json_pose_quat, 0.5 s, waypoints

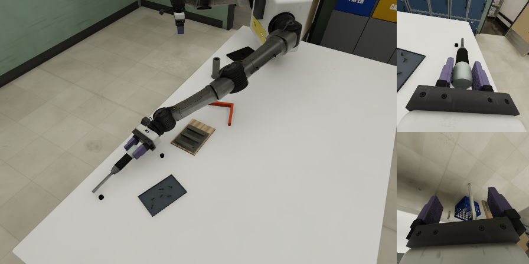R 489 -245 87, 0 0 -100, 0 -100 0, 94. L 777 655 81, 76 61 -21, 63 -78 0, 38. Base. Camera 638 1297 865, -11 -66 -74, -99 17 0
{"right": {"position": [0.489, -0.245, 0.087], "rotation": [0.001, 1.000, 0.000, 0.002], "gripper": 0.094}, "left": {"position": [0.777, 0.655, 0.081], "rotation": [0.209, -0.734, -0.260, -0.591], "gripper": 0.038}, "base": [0.000, 0.000, 0.000]}

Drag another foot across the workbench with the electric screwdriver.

{"right": {"position": [0.490, -0.245, 0.087]}, "left": {"position": [0.766, 0.669, 0.057], "rotation": [0.222, -0.727, -0.276, -0.588], "gripper": 0.001}}
